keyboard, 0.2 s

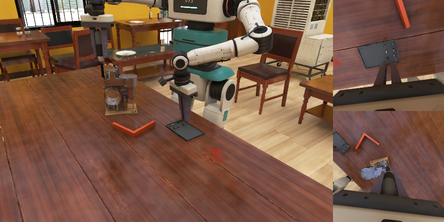R -287 277 1116, 0 100 -1, -98 0 21, 30. L 85 511 978, 12 99 9, -55 -1 84, 13. Base. Camera 553, 0 44 90, 100 -1 0

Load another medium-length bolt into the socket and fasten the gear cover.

R> x30 L> d1 f1 q2
